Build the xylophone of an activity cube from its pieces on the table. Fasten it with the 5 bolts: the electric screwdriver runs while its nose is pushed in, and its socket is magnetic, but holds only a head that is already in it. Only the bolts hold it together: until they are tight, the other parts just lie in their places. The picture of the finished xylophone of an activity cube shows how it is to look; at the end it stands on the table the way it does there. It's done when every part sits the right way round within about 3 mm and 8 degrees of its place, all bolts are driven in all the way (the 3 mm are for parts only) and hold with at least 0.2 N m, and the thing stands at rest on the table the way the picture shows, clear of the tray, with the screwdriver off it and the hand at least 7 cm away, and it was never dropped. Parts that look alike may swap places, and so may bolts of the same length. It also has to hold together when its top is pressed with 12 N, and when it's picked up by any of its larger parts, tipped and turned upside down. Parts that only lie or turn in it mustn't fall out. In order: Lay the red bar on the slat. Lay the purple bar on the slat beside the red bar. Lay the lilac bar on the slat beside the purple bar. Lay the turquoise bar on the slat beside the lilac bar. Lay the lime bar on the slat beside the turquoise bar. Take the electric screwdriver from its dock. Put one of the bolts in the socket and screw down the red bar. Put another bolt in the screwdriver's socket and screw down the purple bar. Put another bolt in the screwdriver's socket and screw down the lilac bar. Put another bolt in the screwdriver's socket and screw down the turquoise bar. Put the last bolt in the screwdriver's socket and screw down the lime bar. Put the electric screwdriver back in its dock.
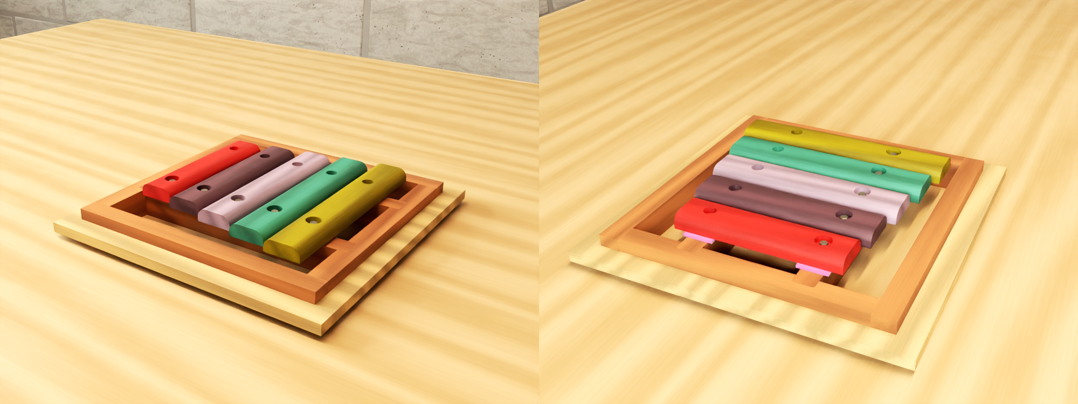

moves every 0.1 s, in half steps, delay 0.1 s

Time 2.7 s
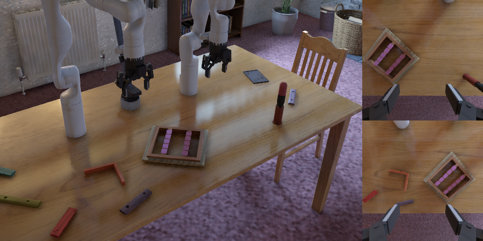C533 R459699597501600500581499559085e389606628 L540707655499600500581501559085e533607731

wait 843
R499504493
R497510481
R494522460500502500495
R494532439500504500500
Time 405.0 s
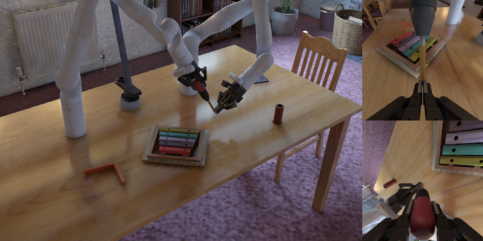C533 R523721651543587524410540516035e421612648 L544758663431562461452501588001e595643736

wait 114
L500500500500500500514
L500500500500500500508
hold
L500500500
R498488501
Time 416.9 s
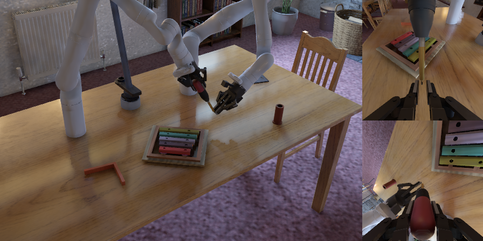C533 R523722651542588524409539516035e422612648 L544758663431562462452501588014e595643736

R493478498
R487470488
R479468473500500503500
R476472457497500508500 L499500493500500500503
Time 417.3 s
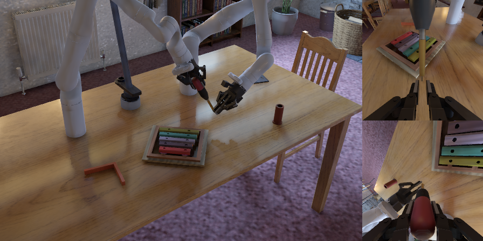C533 R521718649542588524409539516035e418611648 L544758663431562462452501588014e595643736

R478476450493500514500 L494500481500502500503
R479482446492500515500 L488500462500504500495
R481490442490500516500 L483500441500510500500
R484494439490500516500 L477500419500514500500e490516416
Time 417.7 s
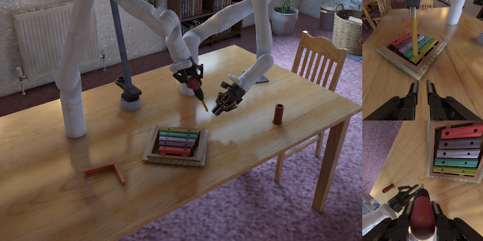C533 R517714640535592520406532514035e418611647 L543758659431562462453501588008e595644732

R487496442492500515500 L471498406500516500500
R487500442492500515500 L467500399500518500500
R485500444490500516500 L463506397500520500500
R485504447492500518500 L461510398500518500503
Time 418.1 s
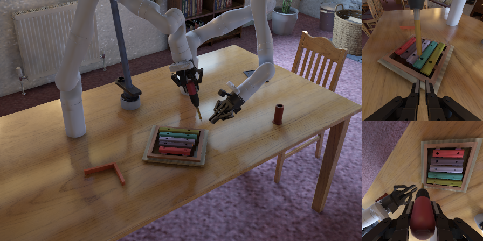C533 R513713626522597513403521512035e425614645 L537758637426561472466501594009e591651707

R486504445492500515500 L461514401500518500503
R486508445492500515500 L463520410500516500503
R489510448490500516500 L466530426500516500503
R490516450490500516500e544526496 L477536446499512498496
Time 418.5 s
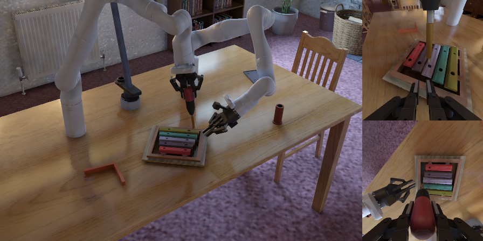C533 R510714614510599506401510511035e433617643 L529761618423561483479501598012e586662687

R492518454492500515500 L482536468
R492520464494500511500 L490530482498502501500
R493522471495500507500 L496524493
R494524478498500504500 L496516498
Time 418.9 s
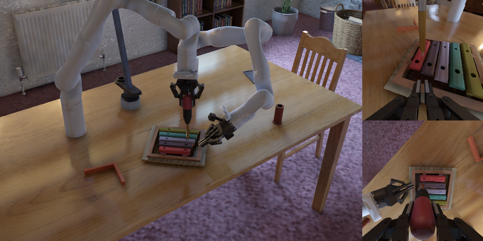C533 R508719605500600501401500511035e440622642 L526768611422561487484501599006e585670681

R498522491 L497512500
R499520498498500501500
R498512501
R500504500 L500504500
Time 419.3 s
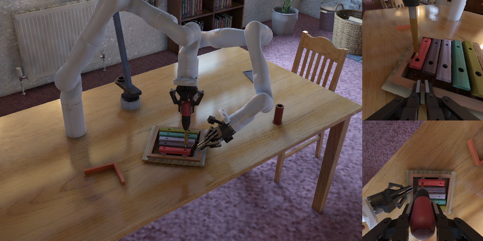C533 R508723603499600500401499511035e441623641 L525770611422561486484501599006e585671681

hold
hold
R500498500
hold
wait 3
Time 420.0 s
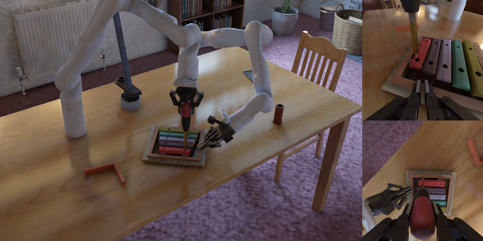C533 R508724603499600500401499511035e442623641 L525770611422561486484501599006e585671681

hold
hold
hold
hold
hold
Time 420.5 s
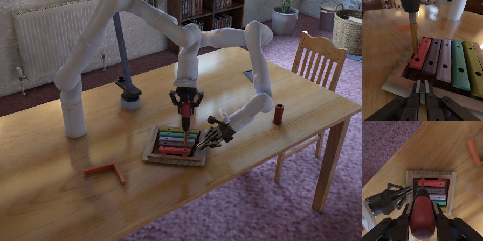C533 R508724603499600500401499511035e442623641 L525770611422561486484501599006e585671681

hold
hold
hold
hold
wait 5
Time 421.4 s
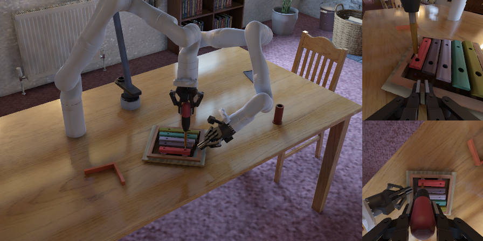C533 R508724603499600500401499511035e442623641 L525770611422561486484501599006e585671681

hold
hold
hold
hold
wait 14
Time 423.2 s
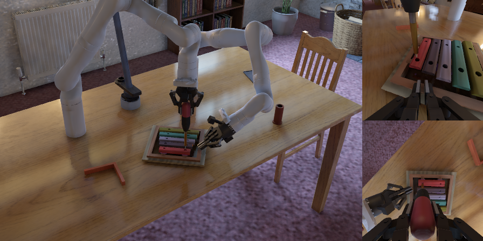C533 R508724603499600500401499511035e442623641 L525770611422561486484501599006e585671681

hold
hold
hold
hold
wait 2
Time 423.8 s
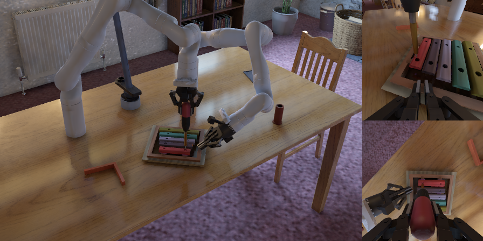C533 R508724603499600500401499511035e442623641 L525770611422561486484501599006e585671681

hold
hold
hold
hold
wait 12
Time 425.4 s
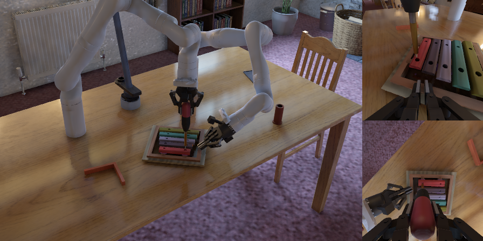C533 R508724603499600500401499511035e442623641 L525770611422561486484501599006e585671681

hold
hold
hold
hold
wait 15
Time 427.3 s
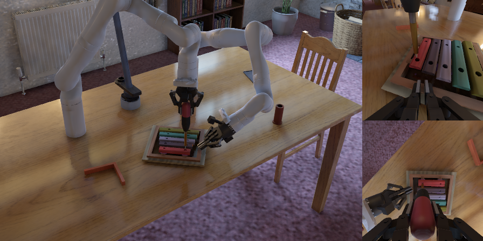C533 R508724603499600500401499511035e442623641 L525770611422561486484501599006e585671681

hold
hold
hold
hold
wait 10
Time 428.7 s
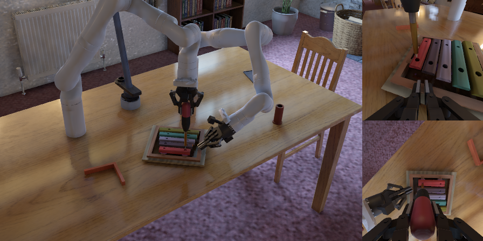C533 R508724603499600500401499511035e442623641 L525770611422561486484501599006e585671681

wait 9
R500500500
R501504502
R500508503
R500508503
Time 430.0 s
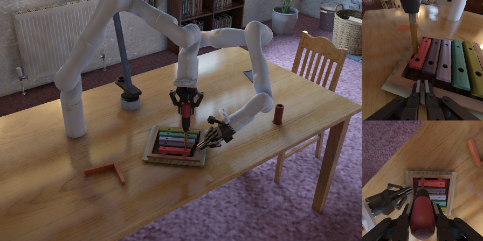C533 R508725603499600500401499511035e442623641 L525770611422561486484501599006e585671681

R500506500
R500504500
R500504500
R500504500
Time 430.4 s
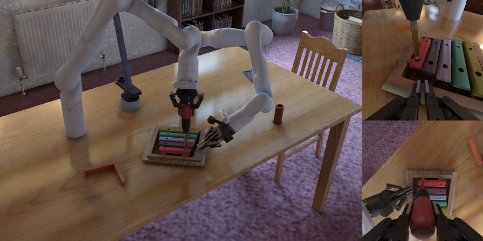C533 R508727604499600500401499511035e442623641 L525770611422561486484501599006e585671681

R500504500
R500504500
R500504500
R500504500
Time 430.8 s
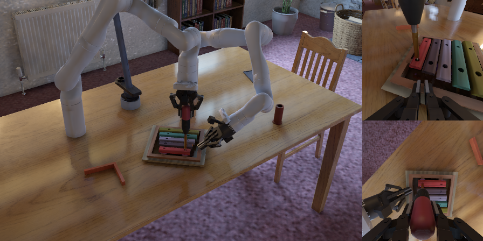C533 R508728604499600500401499511035e442624641 L525770611422561486484501599006e585671681

R500504500
R500502500
hold
hold
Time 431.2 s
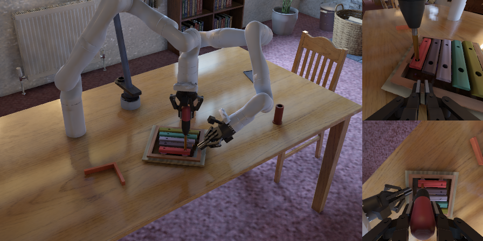C533 R508729604499600500401499511035e443624641 L525770611422561486484501599006e585671681

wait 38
R500500500
R500502500
R499504498
R499506498
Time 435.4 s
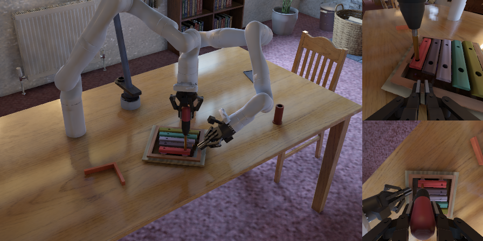C533 R508730604499600500401499511035e443624641 L525770611422561486484501599006e585671681

R500508500
R500510500
R500512500
R500514500
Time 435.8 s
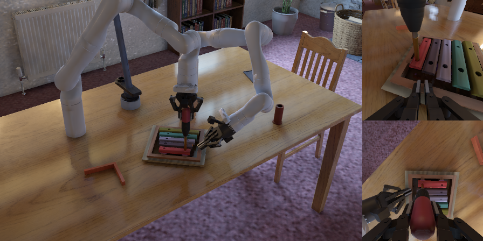C533 R508731603499600500401499511035e443624641 L525770611422561486484501599006e585671681

hold
hold
hold
R500512500
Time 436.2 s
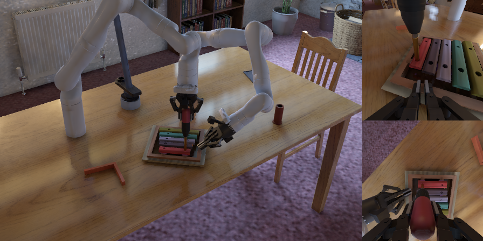C533 R508731603499600500401499511035e444624641 L525770611422561486484501599006e585671681

hold
hold
hold
R498512501
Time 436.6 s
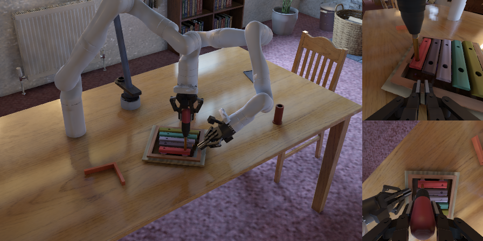C533 R508731603499600500401499511035e444624641 L525770611422561486484501599006e585671681

hold
hold
hold
hold
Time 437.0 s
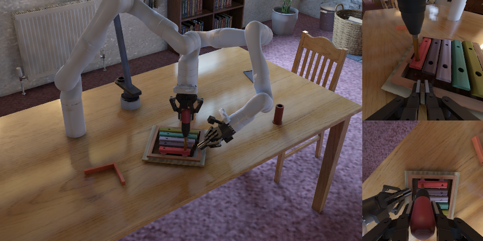C533 R508731604499600500401499511035e443624641 L525770611422561486484501599006e585671681

hold
R500512500
hold
hold
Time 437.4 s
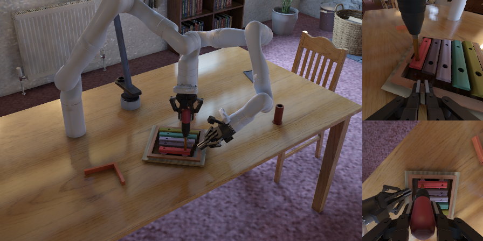C533 R508731603499600500401499511035e444624641 L525770611422561486484501599006e585671681

hold
hold
hold
R500512500
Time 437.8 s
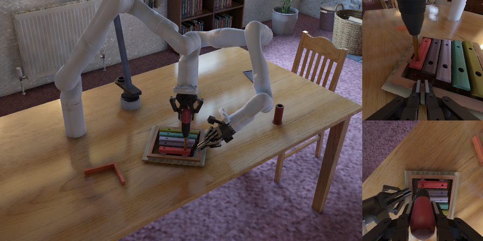C533 R508732603499600500401499511035e444624641 L525770611422561486484501599006e585671681

hold
hold
hold
hold
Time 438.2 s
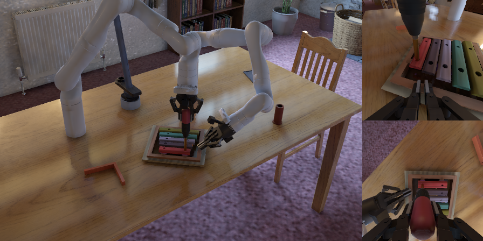C533 R508732603499600500401499511035e444625641 L525770611422561486484501599006e585671681

R498512501
hold
hold
hold
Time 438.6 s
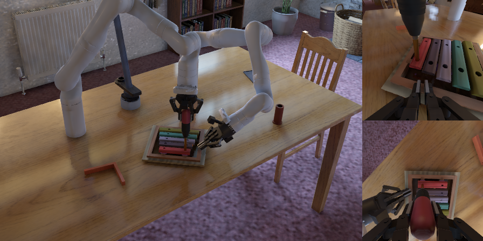C533 R508732603499600500401499511035e444624641 L525770611422561486484501599006e585671681

hold
hold
hold
hold
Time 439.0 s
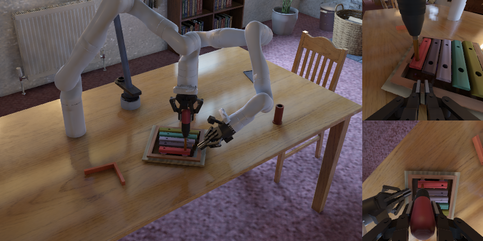C533 R508732604499600500401499511035e444624641 L525770611422561486484501599006e585671681

hold
hold
hold
R500512500
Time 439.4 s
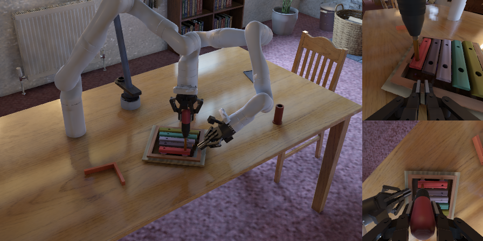C533 R508732604499600500401499511035e444624641 L525770611422561486484501599006e585671681

hold
hold
hold
hold
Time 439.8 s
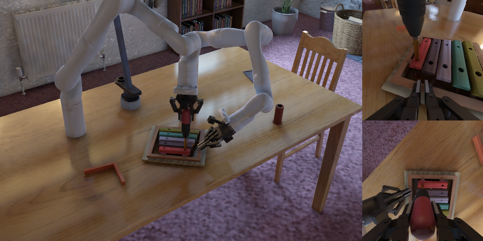C533 R508732603499600500401499511035e444625641 L525770611422561486484501599006e585671681

R499512498
hold
hold
R500512500
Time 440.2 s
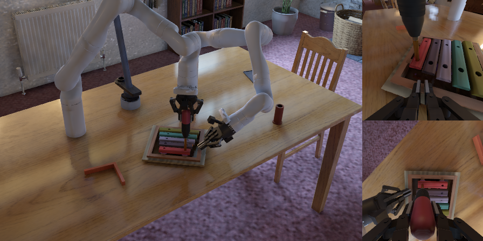C533 R508732603499600500401499511035e444625641 L525770611422561486484501599006e585671681

hold
hold
hold
hold
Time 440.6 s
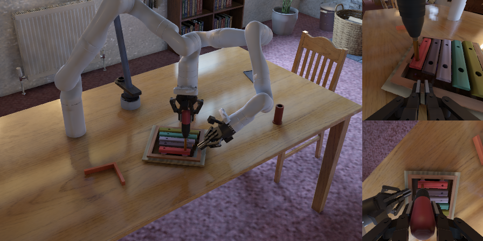C533 R508733603499600500401499510035e444625641 L525770611422561486484501599006e585671681

hold
hold
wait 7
R500506500
R500502500
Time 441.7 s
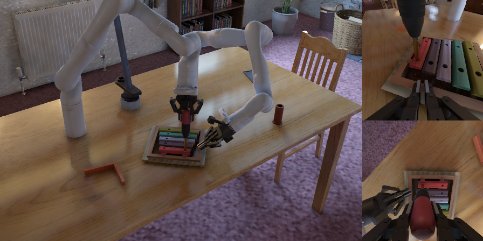C533 R508732603499600500401499511035e444625641 L525770611422561486484501599006e585671681

R500492500
R498484501
R498476501
R500464500
